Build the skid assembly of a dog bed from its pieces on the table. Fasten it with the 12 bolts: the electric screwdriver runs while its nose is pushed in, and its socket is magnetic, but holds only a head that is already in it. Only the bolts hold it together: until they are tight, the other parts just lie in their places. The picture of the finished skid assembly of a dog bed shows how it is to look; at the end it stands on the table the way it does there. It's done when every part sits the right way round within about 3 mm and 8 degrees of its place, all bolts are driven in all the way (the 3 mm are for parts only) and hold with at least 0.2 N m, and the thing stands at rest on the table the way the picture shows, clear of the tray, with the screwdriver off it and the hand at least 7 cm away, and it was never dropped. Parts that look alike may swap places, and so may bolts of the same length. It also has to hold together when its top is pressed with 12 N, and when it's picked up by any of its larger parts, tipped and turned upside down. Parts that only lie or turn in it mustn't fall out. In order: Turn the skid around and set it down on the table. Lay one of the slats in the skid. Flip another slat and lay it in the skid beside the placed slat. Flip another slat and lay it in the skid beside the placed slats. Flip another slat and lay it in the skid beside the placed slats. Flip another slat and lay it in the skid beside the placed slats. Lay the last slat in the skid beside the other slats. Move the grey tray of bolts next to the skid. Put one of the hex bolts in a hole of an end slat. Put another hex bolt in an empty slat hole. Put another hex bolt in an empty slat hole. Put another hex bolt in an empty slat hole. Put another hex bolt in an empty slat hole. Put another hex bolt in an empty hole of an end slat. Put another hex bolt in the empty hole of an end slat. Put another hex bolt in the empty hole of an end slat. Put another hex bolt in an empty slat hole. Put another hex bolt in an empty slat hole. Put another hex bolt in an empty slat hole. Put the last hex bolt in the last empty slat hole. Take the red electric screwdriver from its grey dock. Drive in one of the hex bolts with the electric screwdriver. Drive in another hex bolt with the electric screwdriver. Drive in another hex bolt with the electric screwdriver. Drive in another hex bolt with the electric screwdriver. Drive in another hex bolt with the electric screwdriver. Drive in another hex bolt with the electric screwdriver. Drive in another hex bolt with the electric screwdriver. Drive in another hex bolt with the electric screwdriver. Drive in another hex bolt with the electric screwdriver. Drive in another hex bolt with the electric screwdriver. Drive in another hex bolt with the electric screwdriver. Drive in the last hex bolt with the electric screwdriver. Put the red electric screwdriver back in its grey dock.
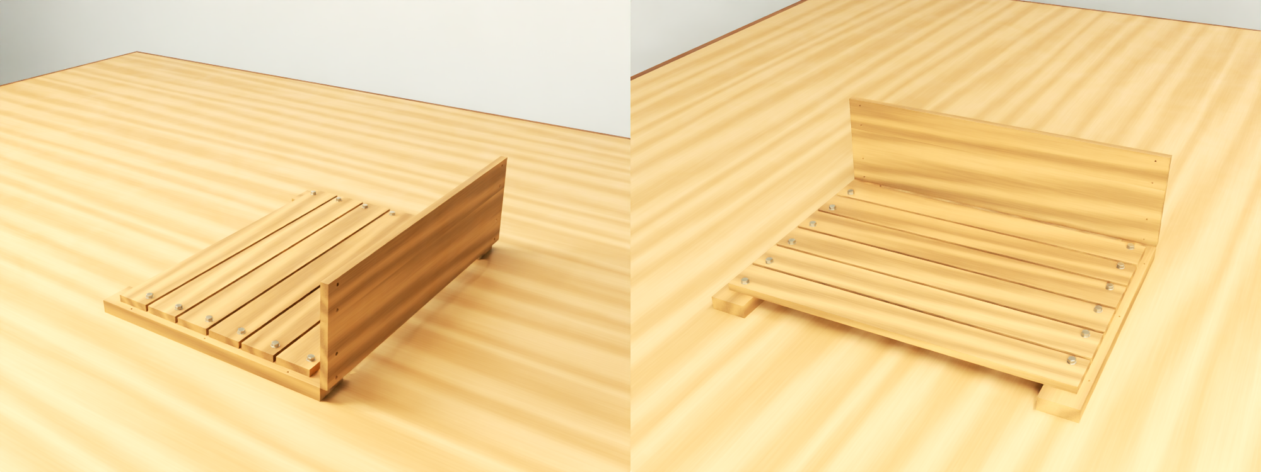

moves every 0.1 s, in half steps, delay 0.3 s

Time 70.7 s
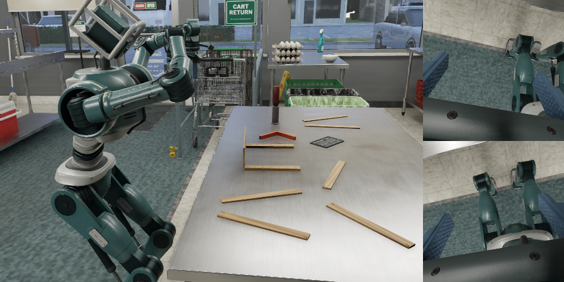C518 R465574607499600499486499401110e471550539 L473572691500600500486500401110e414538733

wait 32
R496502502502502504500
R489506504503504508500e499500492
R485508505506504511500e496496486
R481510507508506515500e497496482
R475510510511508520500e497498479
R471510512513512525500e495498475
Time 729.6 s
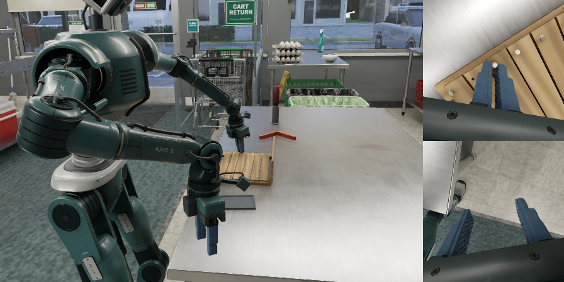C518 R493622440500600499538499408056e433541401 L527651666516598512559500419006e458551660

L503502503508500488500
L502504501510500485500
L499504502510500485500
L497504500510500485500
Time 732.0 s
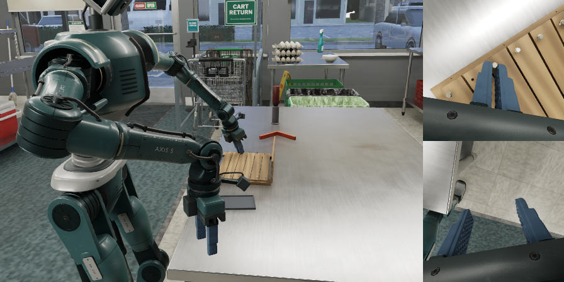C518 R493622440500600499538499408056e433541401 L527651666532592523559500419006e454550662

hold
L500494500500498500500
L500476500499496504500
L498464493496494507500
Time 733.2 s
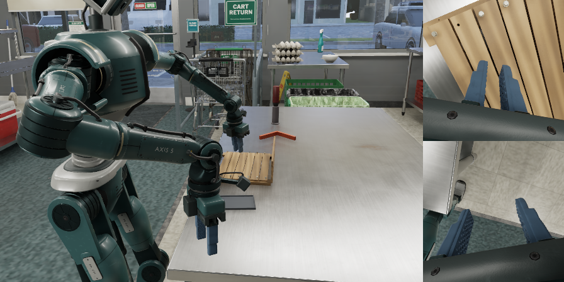C518 R493622440500600499538499408056e433541401 L521644646508599509576500435017e457548661

L478498421476478516500
L478498421475478513500
L476498421475480513500
L478498418475480513504
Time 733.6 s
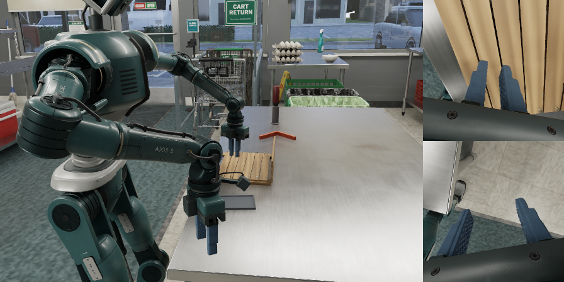C518 R493622440500600499538499408056e433541401 L516643629495600492586500448017e459550660

L480498419474478512500
L480498419472478511500
L480498422472478508500
L476498424474478506500
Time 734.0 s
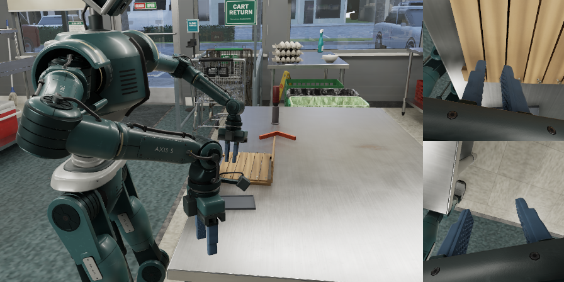C518 R493622440500600499538499408056e433541401 L511643611488595472593501463021e460552659

L476498424474478506500
L479496424472478505500
L480496422472478505500e498510496
L480498422472480505500
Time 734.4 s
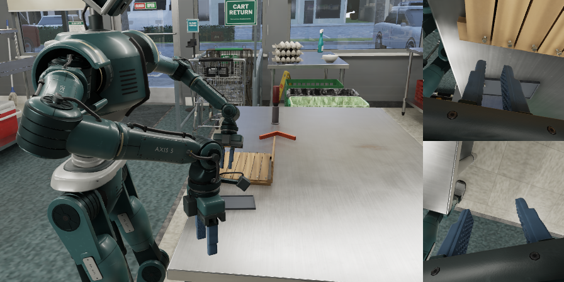C518 R493622440500600499538499408056e433541401 L506642594489587451598501479021e459555659

L477500422472480502500
L477504425472478499504
L479514432473478498500
L484528444477482499497
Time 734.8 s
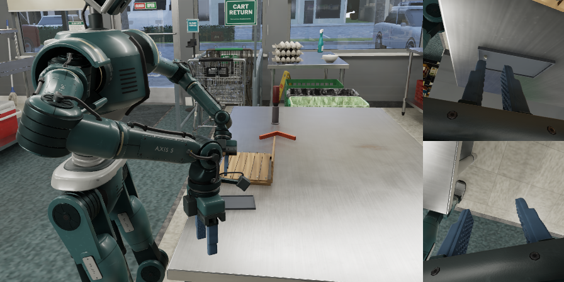C518 R493622440500600499538499408056e434541401 L502642576496574433600501495021e459559657

L491538471484488500500
L498538493493494499500
L499522502
L500506500
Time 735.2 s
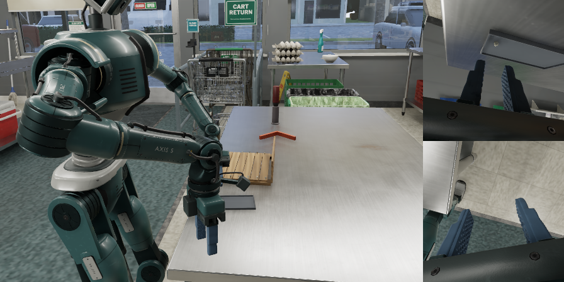C518 R493622440500600499538499408056e434541401 L498647565506561421600501509022e456568655

L500500500500500500500
L500500500
hold
hold
hold
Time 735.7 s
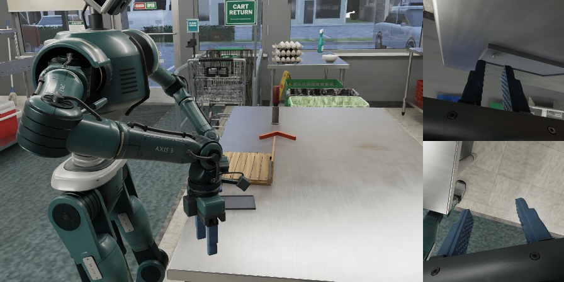C518 R493622440500600499538499408056e434541401 L498650565507561421600501510022e455570654

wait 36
L500500500500500500493
L501504490500506500500
L503508479500512500493
L504512477500512500500
L503514481500508500500
L501510490500504500500
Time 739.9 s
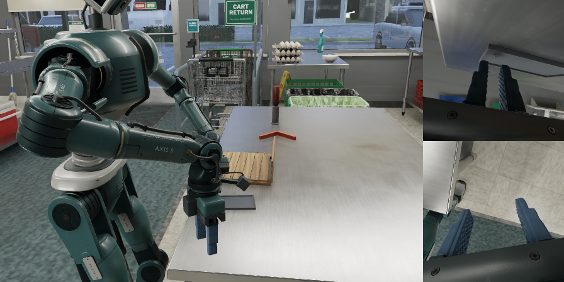C518 R493622440500600499538499408056e434541401 L498651563504561421600501505010e457572652

L503504497
L504502501
L506502502
L506502500
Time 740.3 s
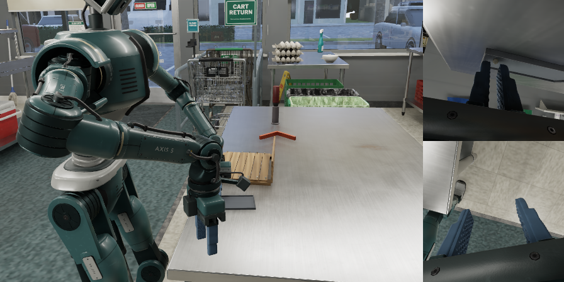C518 R493622440500600499538499408056e434541401 L499653560501561420600501501010e459574650

L504500498
L503500500
L502502501
L500504500
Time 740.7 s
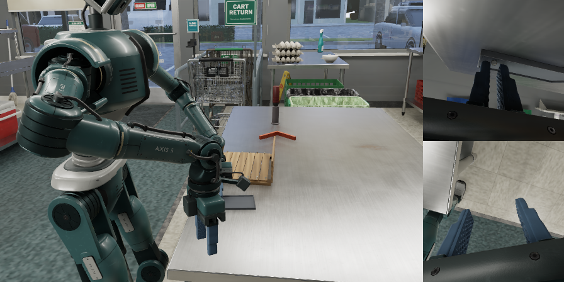C518 R493622440500600499538499408056e434541401 L500653560501560420600501501010e459575649

L500506500
hold
hold
hold
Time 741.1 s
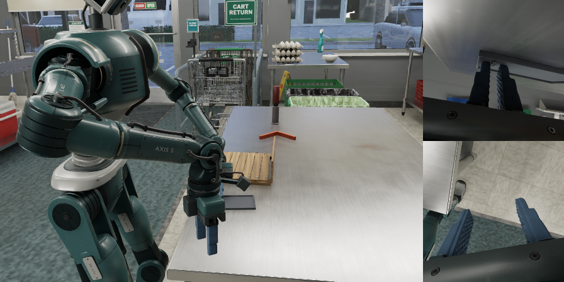C518 R493622440500600499538499408056e434541401 L500654560501560420600501501010e459575649

hold
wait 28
L500500500500500500489
hold
hold
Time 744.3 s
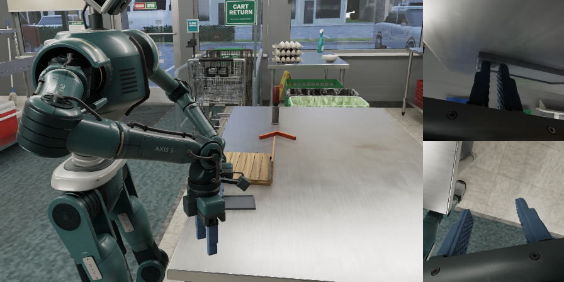C518 R493622440500600499538499408056e434541401 L500654560501560420600501501010e459575649

hold
L500494500
L500474500504504501500
L504460514511508499500e521456518
L509462545518514497500
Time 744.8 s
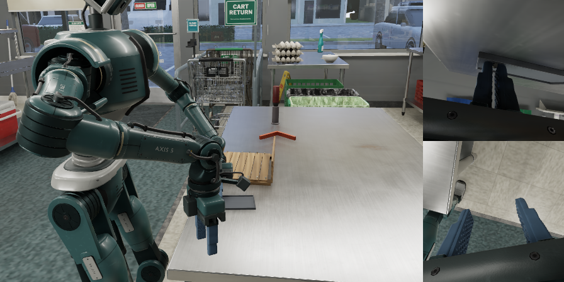C518 R493622440500600499538499408056e434541401 L500654560501560420600501501005e459575649

L514472573524520497500
L515484587527522497500
L515494592526522494500
L518498595526522494500
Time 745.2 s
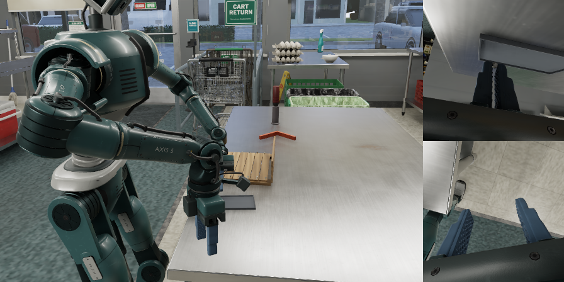C518 R493622440500600499538499408056e434541401 L501647567496569427600499493005e462564654

L520498596526522491500
L518496595526522491500
L518496595526522488500
L516496595525522487500
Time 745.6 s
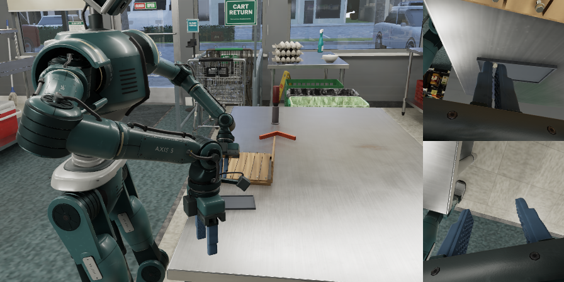C518 R493622440500600499538499408056e434541401 L505645587488582444597498476005e461557657

L514496594525522487500
L517496597525522487500e491474511
L519496598523522486500
L519498598523522483500
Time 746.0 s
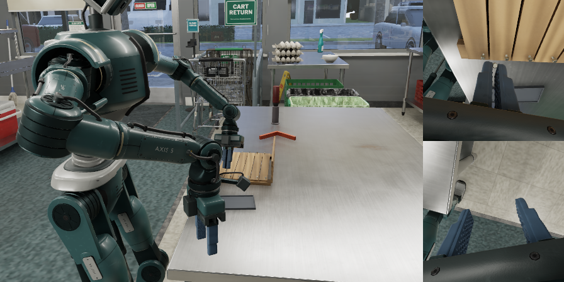C518 R493622440500600499538499408056e434541401 L509644609489592463591495459005e458552660

L516500598521522481500
L516498598520522480500
L516496595518522482500
L514496594518522482500
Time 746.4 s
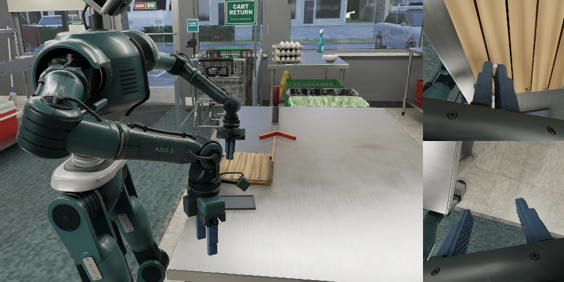C518 R493622440500600499538499408056e433541401 L513643630496598481582493443005e455547662

L515498592518522479500
L515500590517522477500
L512504579514520481500
L507514556512516484500
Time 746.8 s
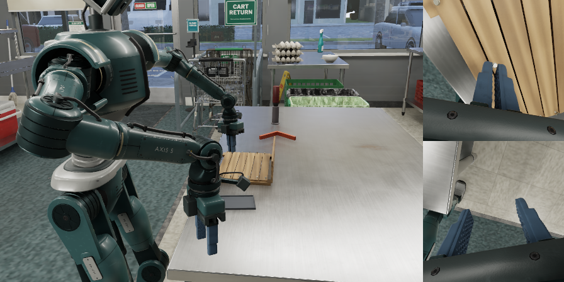C518 R493622440500600499538499408056e433541401 L516643652508600495570490429005e450544664

L502520531508512488500
L501512511
hold
L500500500
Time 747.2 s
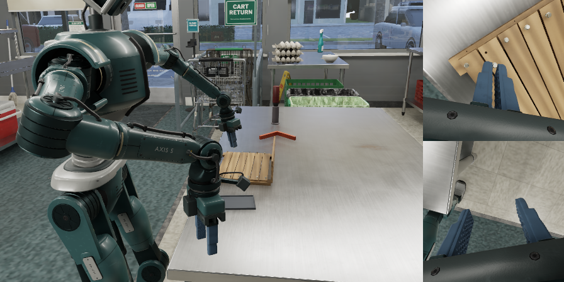C518 R493622440500600499538499408056e433541401 L518645666522598502557489419005e448543665

hold
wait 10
L500504500
L500510500498500499500
L498514499
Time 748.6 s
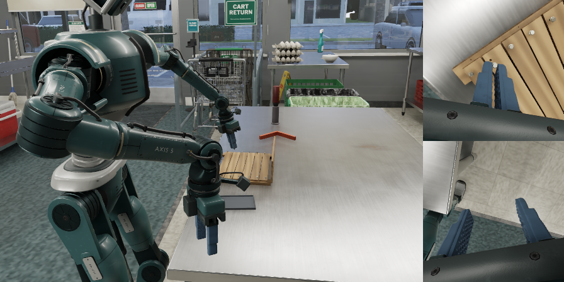C518 R493622440500600499538499408056e433541401 L518646667523597502556489418005e448543665

L497514500
L497512500
L498512499
L500510500
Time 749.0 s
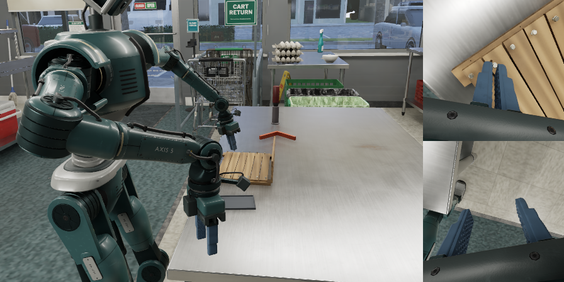C518 R493622440500600499538499408056e433541401 L518648667524597502556488418005e449545664

hold
L500504503
L503504503
L505506504
